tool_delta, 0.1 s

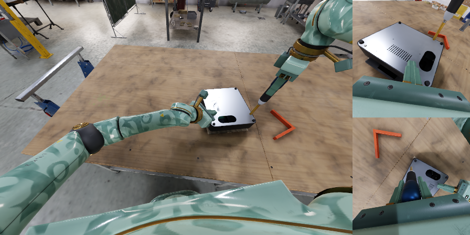R 351 293 325, 1 100 -1, -69 0 -73, 35. L 172 436 322, 76 50 42, 48 0 -88, 0. Base. Head -9 56. Camera 530, 0 83 56, 100 0 0

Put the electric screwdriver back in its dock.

R500500504500501500465 L496499503500499500500 B500500500
